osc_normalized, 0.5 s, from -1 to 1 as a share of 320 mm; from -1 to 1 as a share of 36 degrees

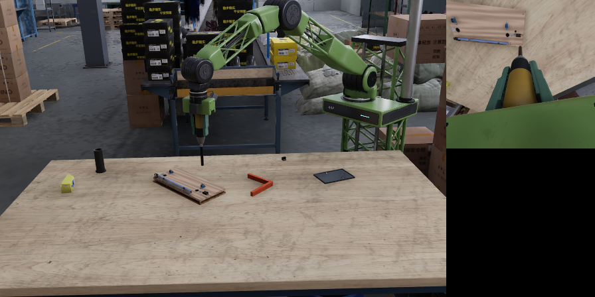R 1088 59 281, 0 0 -100, -43 90 0, 34. Base. Camera 1980 1373 845, -56 -74 -37, -79 61 -3

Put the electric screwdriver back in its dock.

[0.000, 0.000, 0.000, 0.000, 0.000, 0.000, 0.54, 0.031, -0.025, -0.025]
